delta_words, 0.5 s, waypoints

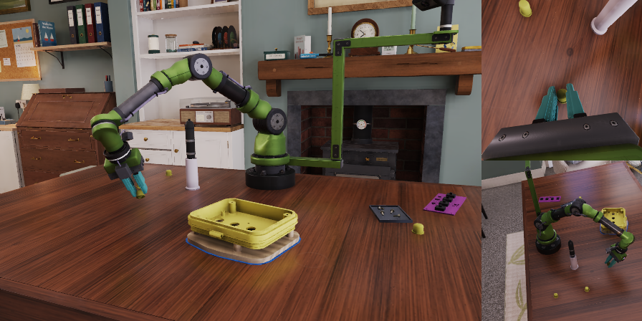R -302 298 1072, 23 88 41, 96 -27 4, 21. Camera 343, 0 20 98, 100 2 0

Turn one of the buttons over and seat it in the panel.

R left 4 near 39 tipnear 27 ccw 8 tipright 3 close 4
